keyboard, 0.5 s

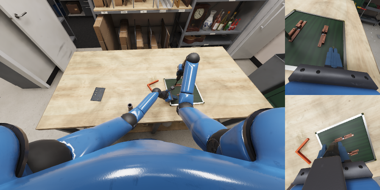R 320 599 570, 4 94 34, 99 0 -11, 37. L 295 734 409, 84 54 7, 9 0 -100, 2. Base. Camera 773, 0 86 52, 100 0 0

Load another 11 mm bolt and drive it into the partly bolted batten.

R> f1 x10 L> a1 f6 w1 x1
